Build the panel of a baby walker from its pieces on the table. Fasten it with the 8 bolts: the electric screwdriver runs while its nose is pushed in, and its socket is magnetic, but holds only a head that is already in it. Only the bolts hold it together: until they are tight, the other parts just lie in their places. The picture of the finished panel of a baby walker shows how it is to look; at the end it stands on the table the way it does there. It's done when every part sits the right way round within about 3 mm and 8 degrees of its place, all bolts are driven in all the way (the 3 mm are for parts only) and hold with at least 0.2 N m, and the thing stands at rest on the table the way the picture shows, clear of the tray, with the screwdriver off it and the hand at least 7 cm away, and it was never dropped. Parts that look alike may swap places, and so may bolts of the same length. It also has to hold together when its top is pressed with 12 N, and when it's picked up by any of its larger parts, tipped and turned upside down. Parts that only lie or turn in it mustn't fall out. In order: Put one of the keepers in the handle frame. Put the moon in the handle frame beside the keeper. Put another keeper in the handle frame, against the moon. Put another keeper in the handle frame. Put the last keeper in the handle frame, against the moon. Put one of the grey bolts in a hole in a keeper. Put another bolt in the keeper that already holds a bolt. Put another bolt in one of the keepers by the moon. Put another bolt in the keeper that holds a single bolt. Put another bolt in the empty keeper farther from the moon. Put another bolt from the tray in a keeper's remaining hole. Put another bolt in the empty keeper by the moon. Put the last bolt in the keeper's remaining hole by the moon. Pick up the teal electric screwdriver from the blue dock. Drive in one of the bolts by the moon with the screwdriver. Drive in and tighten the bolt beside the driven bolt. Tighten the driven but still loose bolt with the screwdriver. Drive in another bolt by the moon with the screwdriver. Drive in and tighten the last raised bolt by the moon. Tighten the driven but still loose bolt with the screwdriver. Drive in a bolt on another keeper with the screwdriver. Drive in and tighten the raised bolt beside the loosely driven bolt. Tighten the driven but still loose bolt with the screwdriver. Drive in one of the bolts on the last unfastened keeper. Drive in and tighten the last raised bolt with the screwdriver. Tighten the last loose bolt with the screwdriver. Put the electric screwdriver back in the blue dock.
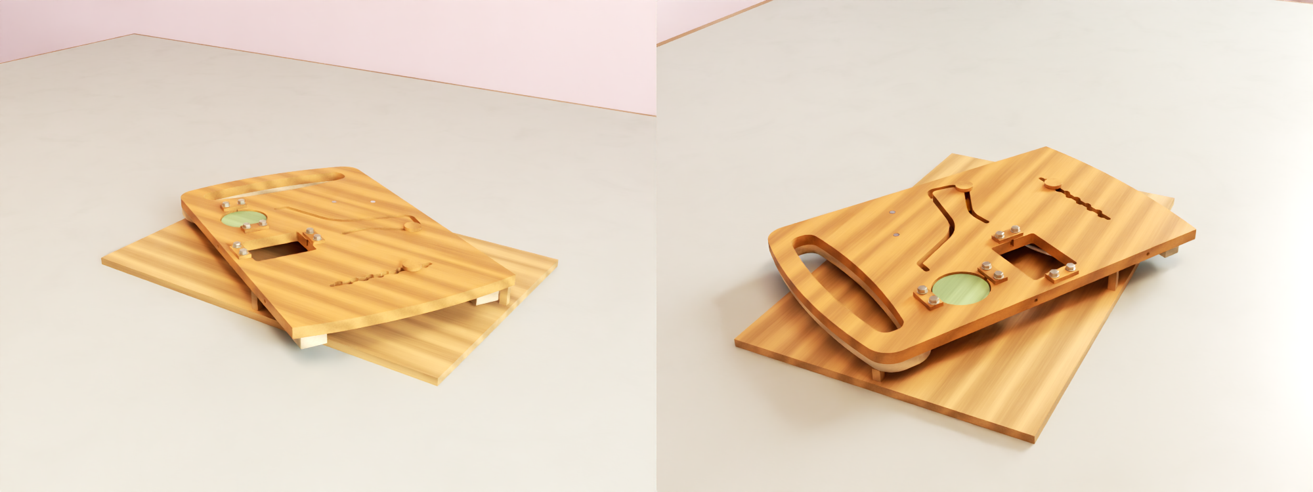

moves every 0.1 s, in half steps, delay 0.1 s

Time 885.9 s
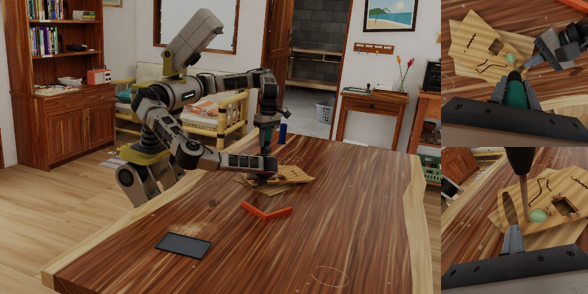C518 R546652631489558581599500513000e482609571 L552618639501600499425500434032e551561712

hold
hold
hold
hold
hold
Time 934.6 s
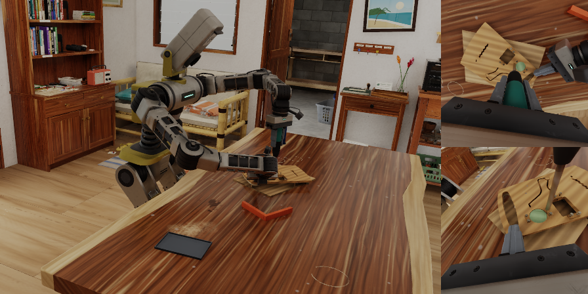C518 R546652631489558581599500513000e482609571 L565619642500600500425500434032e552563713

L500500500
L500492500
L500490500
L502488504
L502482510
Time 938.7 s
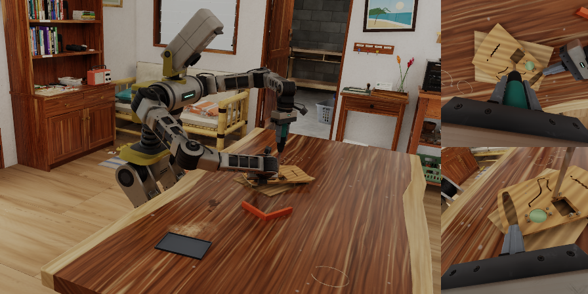C518 R546652631489558581599500513000e482609571 L570616650500600499425500434032e552562720

L499506507
L498508510
L498510510
L500512509
hold
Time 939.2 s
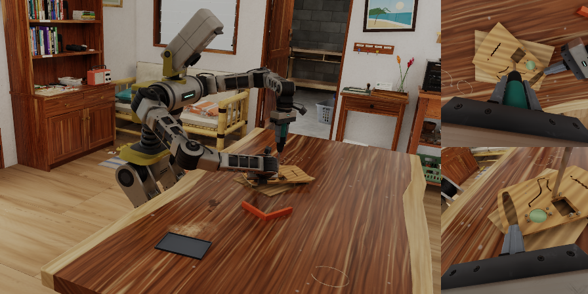C518 R546652631489558581599500513000e482609571 L570616651501600499425500434032e552563722

hold
hold
L498504496
L498500496
L501500497
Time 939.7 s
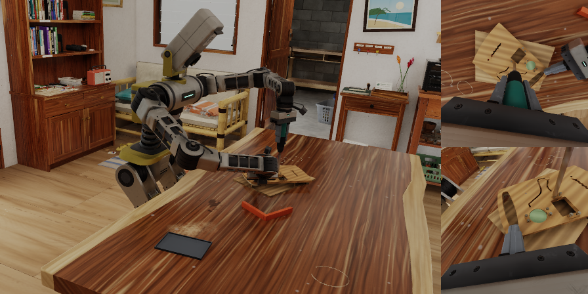C518 R546652631489558581599500513000e482609571 L570616651501600498425500434032e552563722

L501500497
hold
L500500500
L500502500
hold
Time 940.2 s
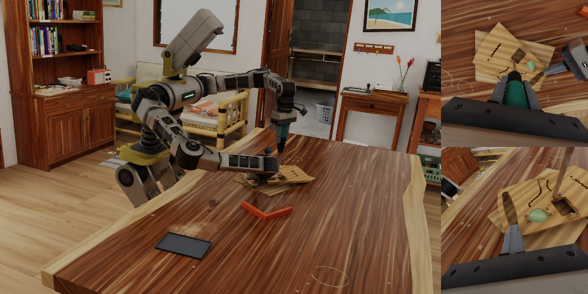C518 R546652631489558581599500513000e482609571 L570617651501600499425500434032e552563721

hold
hold
hold
hold
hold
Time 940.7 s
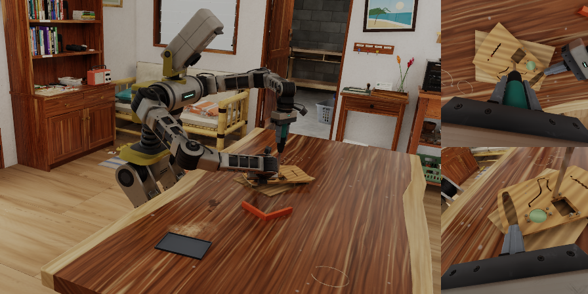C518 R546652631489558581599500513000e482609571 L570617651501600499425500434032e552563721

hold
L500504500
L500508500
L502512499
L502514499
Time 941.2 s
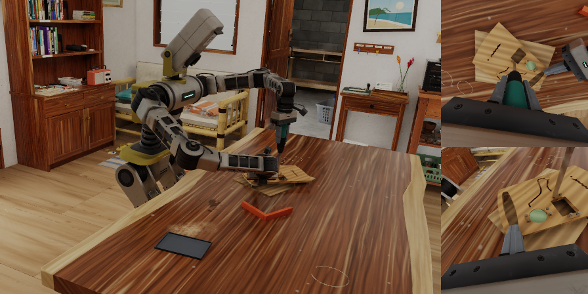C518 R546652631489558581599500513000e482609571 L570617651501600499425500434032e552563721

hold
L499512498
hold
L500510500
hold
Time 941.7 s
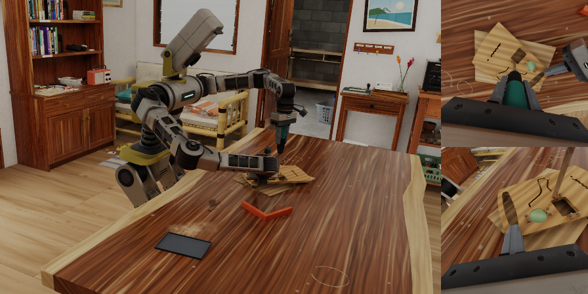C518 R546652631489558581599500513000e482609571 L570618651501600500425501434032e552563721

hold
hold
hold
hold
hold
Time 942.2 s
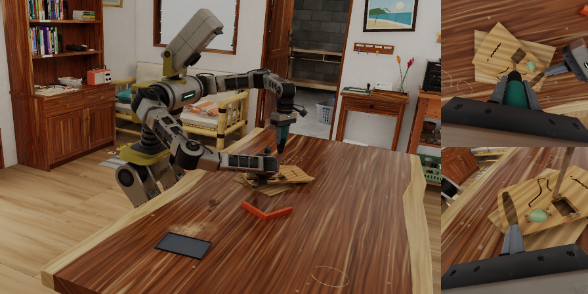C518 R546652631489558581599500513000e482609571 L570618651501600500425500434032e552563721

hold
hold
L502506499
L501504497
L499502498
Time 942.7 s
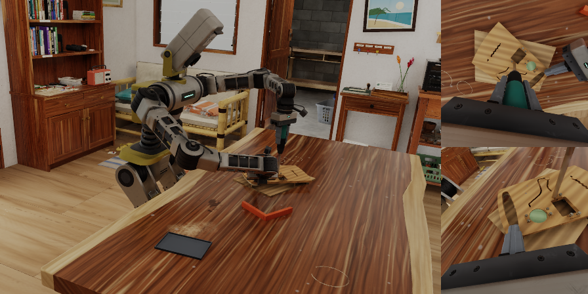C518 R546652631489558581599500513000e482609571 L570618651501600500425500434032e552563721

L500500500
L500500500
hold
hold
hold
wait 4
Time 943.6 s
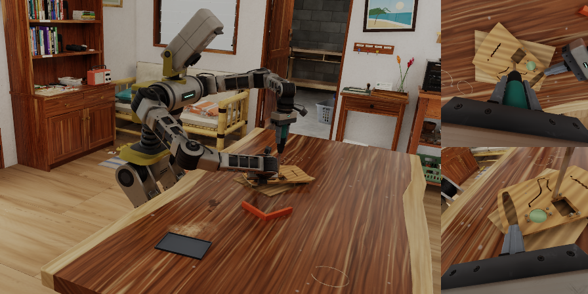C518 R546652631489558581599500513000e482609571 L570617651501600500425500434032e552563721

hold
hold
hold
hold
hold
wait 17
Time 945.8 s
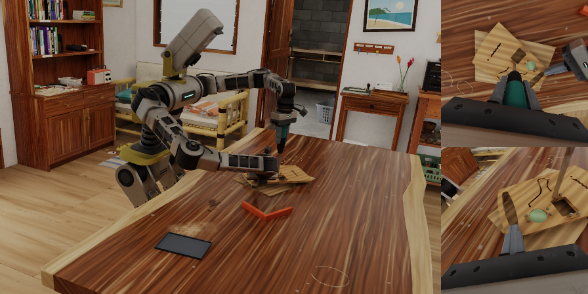C518 R546652631489558581599500513000e482609571 L570617651501600500425500434032e552563721

hold
hold
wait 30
L500500500
L499494498
L502490499
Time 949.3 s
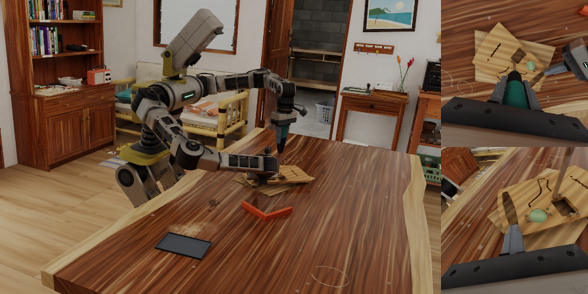C518 R546652631489558581599500513000e482609571 L570617651501600500425500434032e552563721

L504488500
L509488500
L515492500
L514496498
L508500499
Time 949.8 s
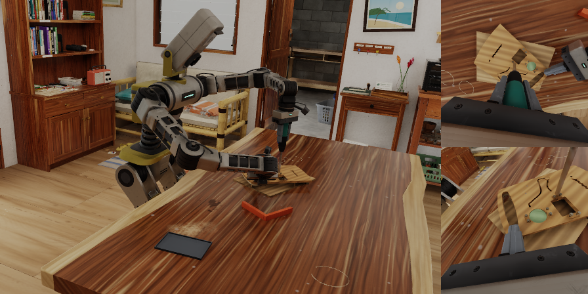C518 R546652631489558581599500513000e482609571 L572616651500600500425500434032e552563721

L504502500
L503504501
hold
L500504500
L501506502
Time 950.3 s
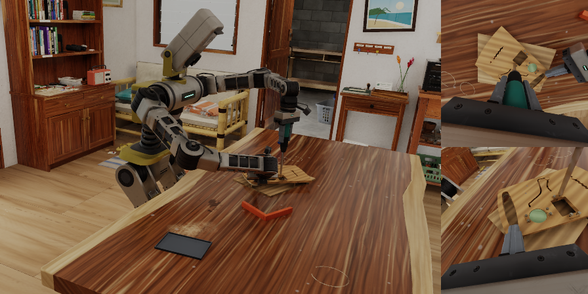C518 R546652631489558581599500513000e482609571 L573616651501600500425500434032e552563720

L500506504
L499508507e500496509
L500510509
L499512507
L498514505
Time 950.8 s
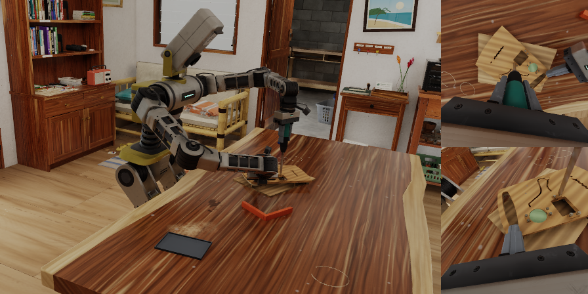C518 R546652631489558581599500513000e482609571 L573616652501600499425500434032e552562722

L499512503
L499510503
L503504501
L501500497
L501500497
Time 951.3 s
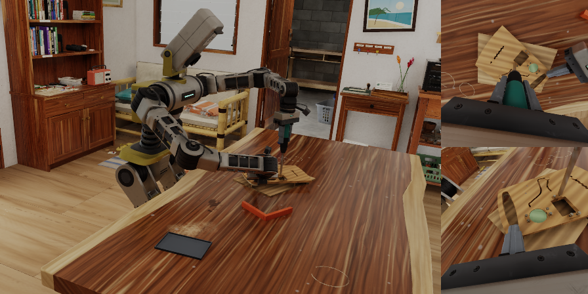C518 R546652631489558581599500513000e482609571 L573617652501600498425500434032e552563722

L501500497
L500500500
hold
hold
L500502500
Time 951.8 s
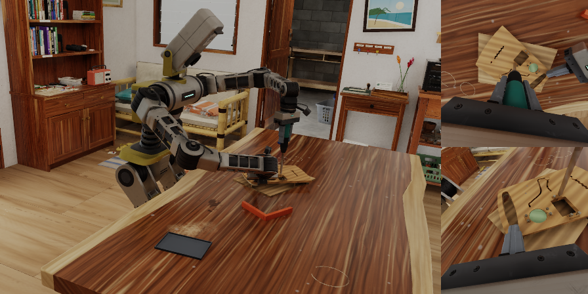C518 R546652631489558581599500513000e482609571 L574617652501600500425500434032e552562721

L500504500
hold
hold
hold
hold
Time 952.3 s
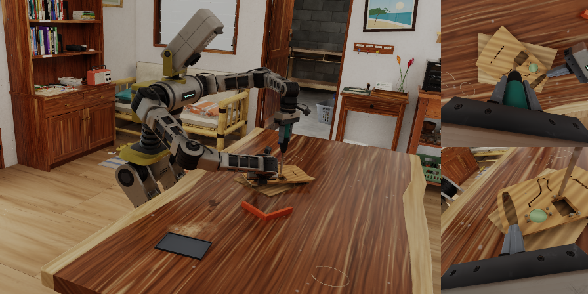C518 R546652631489558581599500513000e482609571 L574617652501600499425500434032e552562721

hold
hold
L499508498
L499512498
L502512499
L502512499
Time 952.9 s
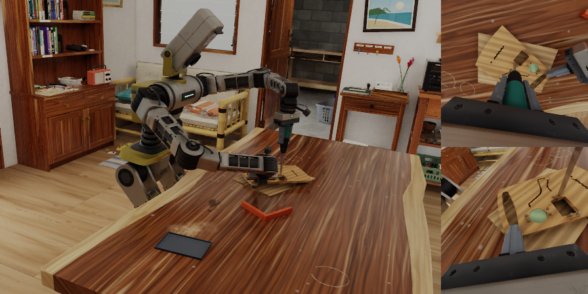C518 R546652631489558581599500513000e482609571 L574617652501600500425501434032e552563721

L500512500
hold
hold
hold
hold
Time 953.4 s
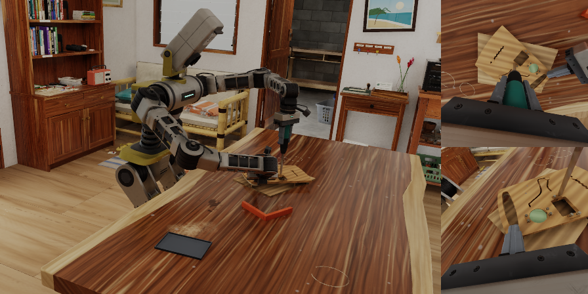C518 R546652631489558581599500513000e482609571 L574618652501600500425500434032e552563721

hold
hold
hold
hold
hold
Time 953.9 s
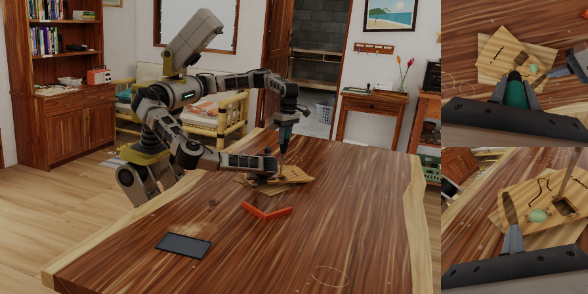C518 R546652631489558581599500513000e482609571 L574618652501600500425500434032e552563721

hold
hold
hold
hold
hold
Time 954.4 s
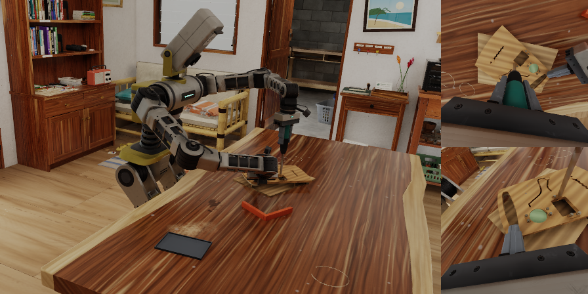C518 R546652631489558581599500513000e482609571 L574618652501600500425500434032e552563721

hold
hold
hold
hold
hold
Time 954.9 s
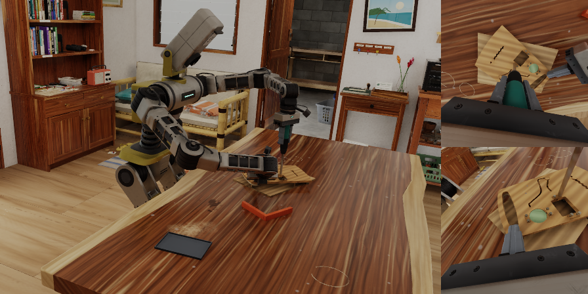C518 R546652631489558581599500513000e482609571 L574618652501600500425500434032e552563721

hold
hold
L500510500
L500512500
L500512500
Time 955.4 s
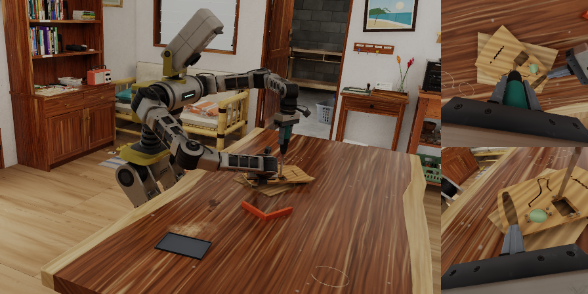C518 R546652631489558581599500513000e482609571 L574618652501600500426500433032e552563721

L500512500
hold
hold
hold
hold
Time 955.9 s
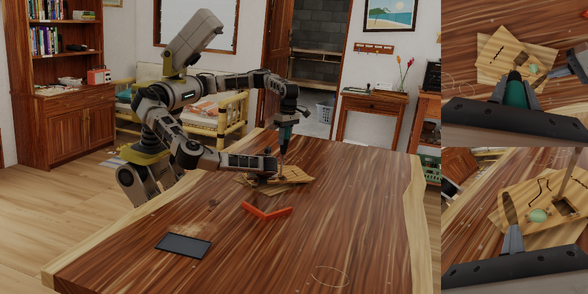C518 R546652631489558581599500513000e482609571 L574619652501600500425500434032e552563721

hold
hold
hold
hold
hold
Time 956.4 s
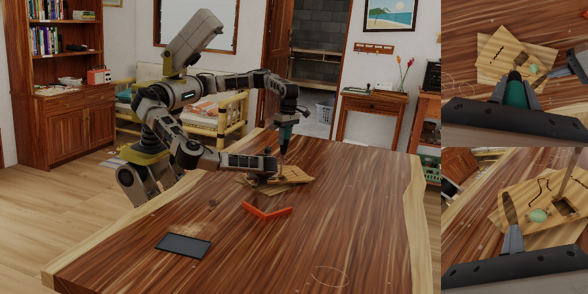C518 R546652631489558581599500513000e482609571 L574619652501600500425500434032e552563721

hold
hold
hold
hold
hold
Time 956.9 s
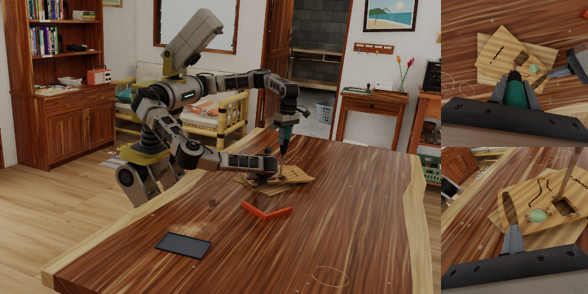C518 R546652631489558581599500513000e482609571 L574619652501600500425500434032e552563721

hold
hold
hold
hold
hold
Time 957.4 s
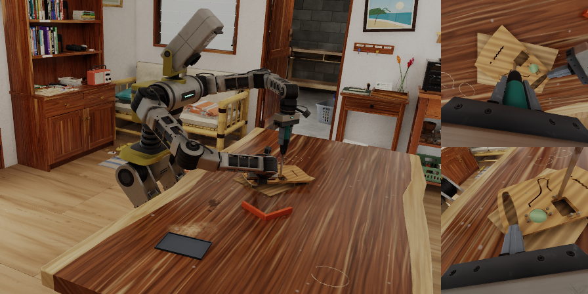C518 R546652631489558581599500513000e482609571 L574619652501600500425500434032e552563721

hold
hold
hold
hold
hold
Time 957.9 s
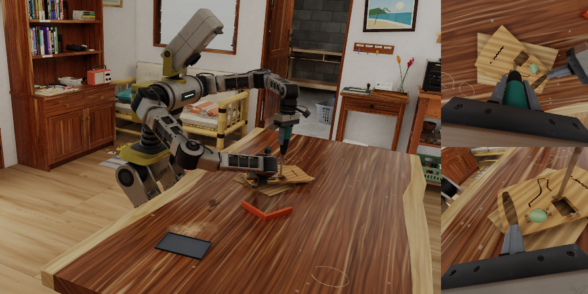C518 R546652631489558581599500513000e482609571 L574619652501600500425500434032e552563721

hold
hold
hold
hold
hold
